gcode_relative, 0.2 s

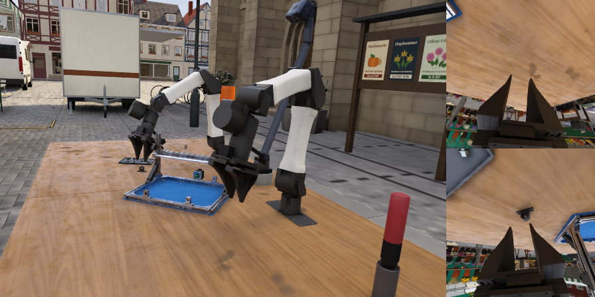R 429 -265 54, 40 32 -86, -74 67 -9, 34. L 301 403 116, 32 13 -94, -35 94 1, 34. Camera 655 1112 408, -39 -90 -21, -92 39 5

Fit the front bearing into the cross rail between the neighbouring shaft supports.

T1 G91 G1 X-4.8 Y-2.5 Z-5.4 A3.3 B0.6 C6.3 S37.3
T2 G91 G1 X0.0 Y0.0 Z0.0 A0.0 B0.0 C0.0 S33.8
